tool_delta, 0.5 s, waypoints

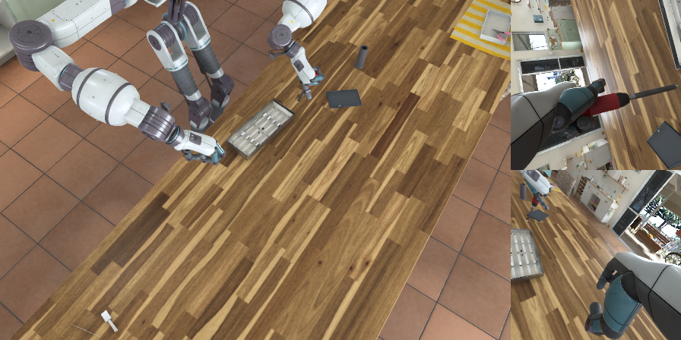R -169 1185 745, 0 100 0, 100 0 -8, 17, tips 25 32 133, 26 85 135, 9 55 93. L 280 1233 1166, 82 53 21, -16 -14 98, 0, tips 85 -117 98, 31 -41 84, 7 -42 71. Base. Camera 1469, 0 86 51, 100 0 0

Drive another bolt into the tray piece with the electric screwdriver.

R500500500500500500500t500500500i500500500m500499500 L564496433554478504500t498500501i500499495m500495499 B500500500
